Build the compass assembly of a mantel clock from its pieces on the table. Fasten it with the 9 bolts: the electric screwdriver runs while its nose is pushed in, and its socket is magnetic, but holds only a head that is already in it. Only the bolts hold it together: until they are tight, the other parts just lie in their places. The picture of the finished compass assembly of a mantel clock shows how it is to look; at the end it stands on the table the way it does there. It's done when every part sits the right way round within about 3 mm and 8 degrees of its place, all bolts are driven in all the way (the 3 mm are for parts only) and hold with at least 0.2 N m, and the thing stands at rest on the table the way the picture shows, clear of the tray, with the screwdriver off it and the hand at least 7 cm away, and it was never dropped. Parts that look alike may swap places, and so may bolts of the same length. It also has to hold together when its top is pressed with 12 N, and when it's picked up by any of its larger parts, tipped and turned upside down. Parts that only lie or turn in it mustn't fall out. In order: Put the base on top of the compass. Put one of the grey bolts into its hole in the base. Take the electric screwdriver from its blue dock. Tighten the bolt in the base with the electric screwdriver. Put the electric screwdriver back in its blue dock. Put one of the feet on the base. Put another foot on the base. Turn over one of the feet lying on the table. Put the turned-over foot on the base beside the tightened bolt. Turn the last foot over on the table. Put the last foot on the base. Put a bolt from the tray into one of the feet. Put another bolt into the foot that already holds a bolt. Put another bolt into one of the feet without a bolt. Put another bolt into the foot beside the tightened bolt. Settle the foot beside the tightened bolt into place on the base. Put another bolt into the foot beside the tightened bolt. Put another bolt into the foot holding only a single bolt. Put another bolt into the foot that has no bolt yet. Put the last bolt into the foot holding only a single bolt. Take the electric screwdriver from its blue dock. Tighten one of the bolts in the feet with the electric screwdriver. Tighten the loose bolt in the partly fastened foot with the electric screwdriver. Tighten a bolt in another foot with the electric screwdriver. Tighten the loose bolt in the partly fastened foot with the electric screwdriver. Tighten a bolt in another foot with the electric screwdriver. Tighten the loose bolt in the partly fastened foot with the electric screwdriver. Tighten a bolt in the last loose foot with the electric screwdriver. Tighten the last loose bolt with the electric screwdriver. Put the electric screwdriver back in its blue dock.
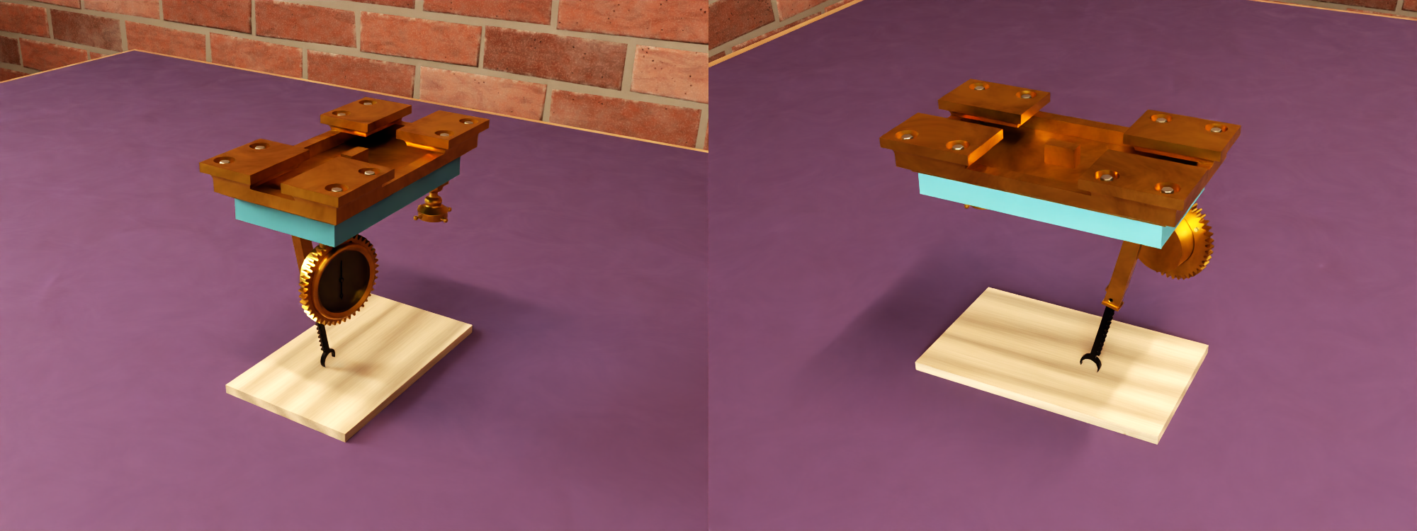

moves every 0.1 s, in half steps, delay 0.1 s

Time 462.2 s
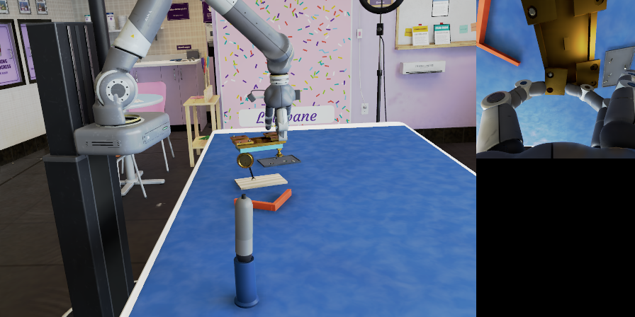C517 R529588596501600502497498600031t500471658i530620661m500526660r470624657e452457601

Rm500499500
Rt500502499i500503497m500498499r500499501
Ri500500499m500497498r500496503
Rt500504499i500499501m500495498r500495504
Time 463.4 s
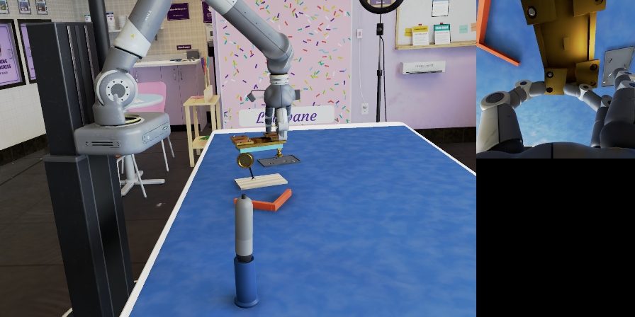C517 R529588596501600502497498600029t500471658i530608669m500524660r470606671e452457601

R498496499i500492505r500492504
R498494499i500492505
R498492499i500494503r500496502
R500488500r500496502
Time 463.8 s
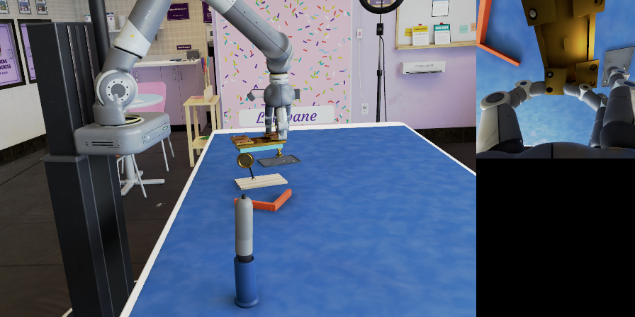C517 R529587596501600502497498600029t500471658i530598675m500524660r470598675e451457601

R500484500
R500484500i500497501
R502488501
R502492501
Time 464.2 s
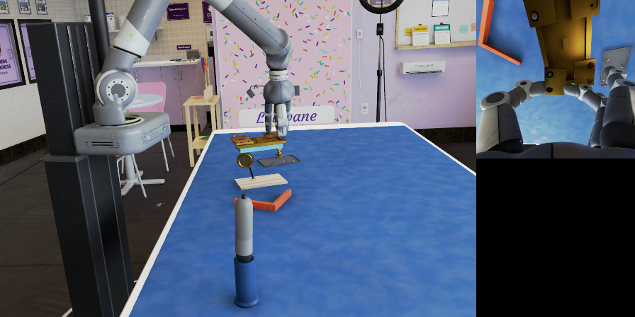C517 R529584596501600502497498600029t500471658i530596676m500524660r470595676e450456601

hold
hold
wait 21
Rm500490496
hold
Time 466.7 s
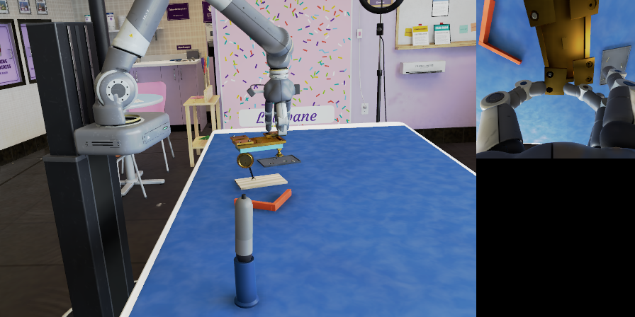C517 R529584597501600502497498600029t500471658i530595676m500524660r470595676e449456601

hold
hold
hold
hold
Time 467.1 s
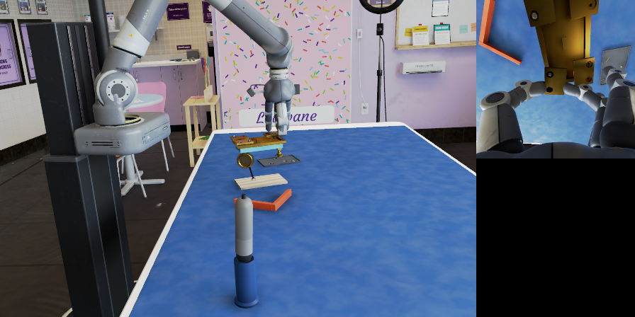C517 R529584597501600502497498600029t500471658i530595676m500524660r470595676e449456601

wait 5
R499500497500498500500
R499500497500492500500
R498502499501488503500
R498502499501484503500
